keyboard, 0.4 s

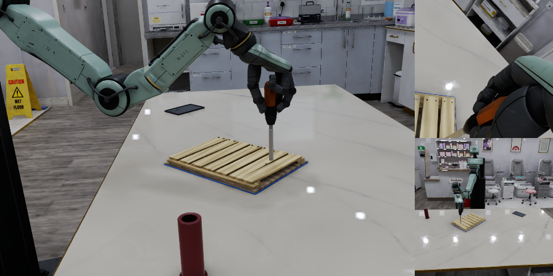R 147 261 1020, 3 100 -4, 96 -2 28, 18, tips 19 36 148, 30 73 149, 6 75 149, -14 52 67. Base. Camera 445, -2 32 95, 100 5 0

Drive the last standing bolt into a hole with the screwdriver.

> d2 f4 w1 x15
